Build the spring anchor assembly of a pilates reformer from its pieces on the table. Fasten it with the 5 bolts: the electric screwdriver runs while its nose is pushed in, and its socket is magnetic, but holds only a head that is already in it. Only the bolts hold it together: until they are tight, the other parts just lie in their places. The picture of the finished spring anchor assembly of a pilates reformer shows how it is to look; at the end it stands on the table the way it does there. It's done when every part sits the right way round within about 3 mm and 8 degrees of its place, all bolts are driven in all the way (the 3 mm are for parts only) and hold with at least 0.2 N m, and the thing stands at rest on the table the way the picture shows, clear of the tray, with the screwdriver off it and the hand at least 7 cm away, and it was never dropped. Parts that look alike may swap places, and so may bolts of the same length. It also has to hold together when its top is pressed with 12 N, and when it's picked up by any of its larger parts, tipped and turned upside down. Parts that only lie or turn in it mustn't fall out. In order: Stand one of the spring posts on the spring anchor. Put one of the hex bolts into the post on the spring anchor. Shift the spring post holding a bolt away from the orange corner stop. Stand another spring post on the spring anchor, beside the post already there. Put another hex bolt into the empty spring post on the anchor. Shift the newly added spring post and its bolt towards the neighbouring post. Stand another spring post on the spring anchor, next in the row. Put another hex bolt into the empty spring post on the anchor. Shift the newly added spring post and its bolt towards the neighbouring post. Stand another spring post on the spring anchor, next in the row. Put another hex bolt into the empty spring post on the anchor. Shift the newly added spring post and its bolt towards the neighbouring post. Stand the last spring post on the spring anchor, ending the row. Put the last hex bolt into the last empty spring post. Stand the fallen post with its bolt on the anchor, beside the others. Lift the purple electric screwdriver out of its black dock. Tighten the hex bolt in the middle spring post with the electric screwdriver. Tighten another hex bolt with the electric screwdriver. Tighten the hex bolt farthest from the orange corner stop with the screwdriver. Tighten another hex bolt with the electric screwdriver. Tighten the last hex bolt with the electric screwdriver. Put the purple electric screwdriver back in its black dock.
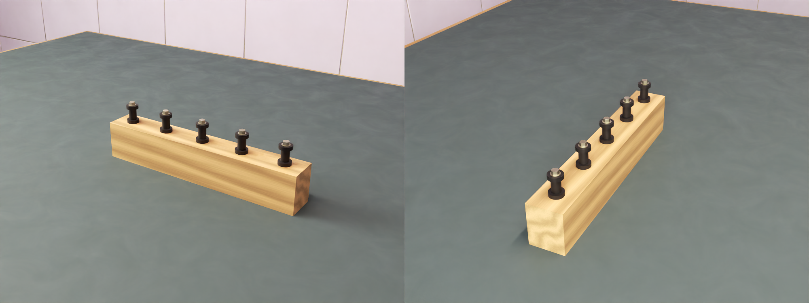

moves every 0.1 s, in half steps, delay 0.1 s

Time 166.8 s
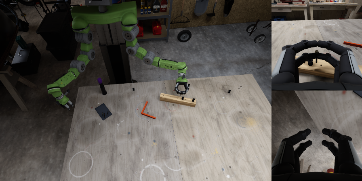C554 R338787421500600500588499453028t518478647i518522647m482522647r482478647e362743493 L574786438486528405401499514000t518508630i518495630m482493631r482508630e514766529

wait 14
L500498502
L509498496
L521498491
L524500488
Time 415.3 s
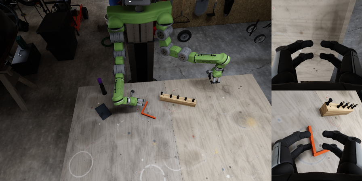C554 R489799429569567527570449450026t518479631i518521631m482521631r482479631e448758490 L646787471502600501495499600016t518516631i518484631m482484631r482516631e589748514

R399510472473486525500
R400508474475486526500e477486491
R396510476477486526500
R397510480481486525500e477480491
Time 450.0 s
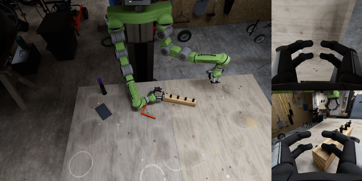C554 R540801456590500544544500410023t518480631i518519631m482519631r482481631e463766494 L646787471502600501495499600016t518516631i518484631m482484631r482516631e589748514

R468486487r500499500e485508499
R473470492t500495500i500506500m500506500r500494500
R499456504498500500500t500491500i500510500m500510500r500490500
R531464528490490510500
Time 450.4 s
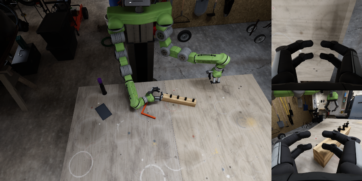C554 R536797454590501543543500410028t518477631i518522631m482522631r482478631e461767495 L646787471502600501495499600016t518516631i518484631m482484631r482516631e589748514

R552490556481476525500
R556504567469466536500
R546504566462462541500
R531502556456462543500
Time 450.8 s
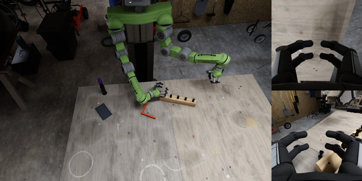C554 R545796465579525556559495419042t518471631i518529631m482529631r482471631e465764499 L647787471502600501495499600016t518516631i518484631m482484631r482516631e589748514

R519504549454462543500
R512506536452464542500
R510508524450466540500
R507512511447468539500
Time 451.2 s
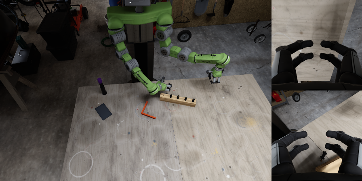C554 R548798473550564558579493439042t518471631i518529631m482529631r482471631e474758501 L646787471502600501495499600016t518516631i518484631m482484631r482516631e589748514

R506512501445470537500
R506514492442472536500
R507516484440476534500
R508518480439478530500e542524530
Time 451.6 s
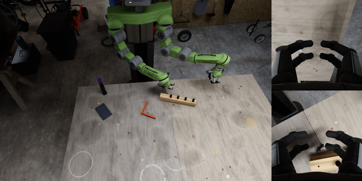C554 R549802471520592535591496460042t518471631i518529631m482529631r482471631e483754505 L647787471502600501495499600016t518516631i518484631m482484631r482516631e589748514

R510516479442482525500
R509522484457488518500
R504526491474494510500
R498526498486496503500
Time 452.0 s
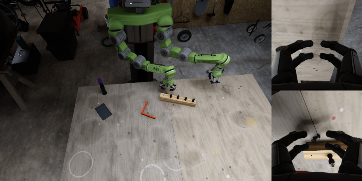C554 R551805466502600503596499471042t518471631i518529631m482529631r482471631e490759510 L647787471502600501495499600016t518516631i518484631m482484631r482516631e589748514

R496514501
hold
hold
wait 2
R498498502
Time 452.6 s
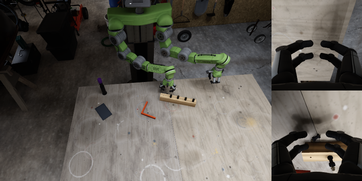C554 R551808465501600499596498473042t518471631i518529631m482529631r482471631e490762512 L647787471502600501495499600016t518516631i518484631m482484631r482516631e589748514

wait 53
R498500500
R498514500
R496528501
R494540501
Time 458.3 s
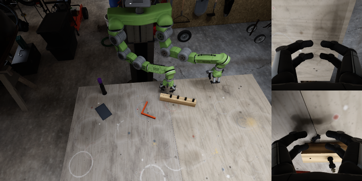C554 R551810465501600499596499472042t518471631i518529631m482529631r482471631e490763512 L647787471502600501495499600016t518516631i518484631m482484631r482516631e589748514

R494542499500500500500
R496538499
R498532498
R498526498
